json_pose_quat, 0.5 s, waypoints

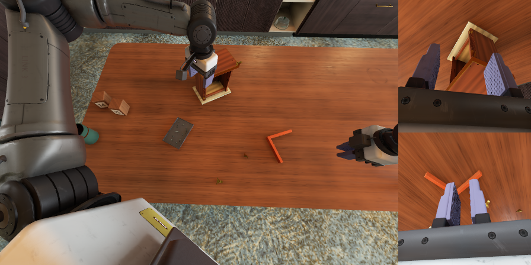R 560 -301 209, -1 0 -100, -96 -28 1, 17. L 512 240 250, 0 1 -100, 18 98 1, 63. Base. Head 35 69. Camera 206 32 637, 30 21 -93, 57 -82 0
{"right": {"position": [0.560, -0.301, 0.209], "rotation": [0.000, 0.800, -0.600, -0.004], "gripper": 0.017}, "left": {"position": [0.512, 0.240, 0.250], "rotation": [0.000, -0.089, -0.996, -0.003], "gripper": 0.063}, "base": [0.000, 0.000, 0.000], "head": [0.611, 1.200]}

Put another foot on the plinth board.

{"left": {"position": [0.459, 0.172, 0.204], "rotation": [0.004, -0.465, -0.885, 0.000], "gripper": 0.060}, "head": [0.609, 1.198]}
